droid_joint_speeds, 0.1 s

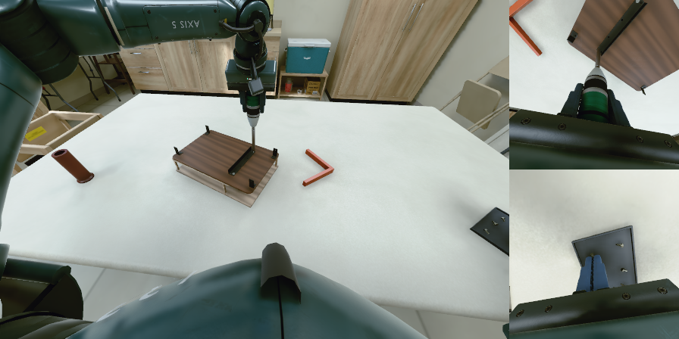R joints 43 93 -55 82 -86 79 -132, 342 -615 23, 0 1 -100, 86 51 0, 2. L joints 117 17 -105 78 -81 79 -121, 570 60 223, 34 0 -94, 0 100 0, 37. Torso joints 267. Base. Head 6 45. Camera 111 8 437, 70 7 -71, 10 -99 0

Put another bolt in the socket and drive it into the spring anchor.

[0.06, 0.15, 0.06, 0.23, 0.39, 0.10, 0.15, 1.00, -0.01, 0.02, -0.01, 0.06, -0.02, -0.02, 0.04, 1.00, 0.000, 0.000, 0.000, 0.00, 0.00, 0.00]
